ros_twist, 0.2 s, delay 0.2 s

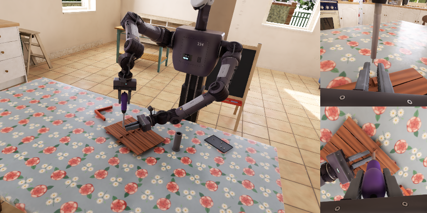R 595 -216 256, 0 1 -100, 47 -88 0, 35. L 577 -198 89, 68 -70 -21, -72 -70 0, 13. Base. Camera 1495 277 781, -84 -28 -46, -37 92 12

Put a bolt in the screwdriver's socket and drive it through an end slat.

right_twist: {linear: {x: -0.003, y: 0.001, z: -0.058}, angular: {x: 0.00, y: 0.00, z: 0.00}}
right_gripper: {position: 0.000}
left_twist: {linear: {x: -0.067, y: 0.018, z: -0.055}, angular: {x: 0.67, y: 0.50, z: -0.58}}
left_gripper: {position: 0.007}
cmd_vel: {linear: {x: 0.000, y: 0.000}, angular: {z: 0.00}}
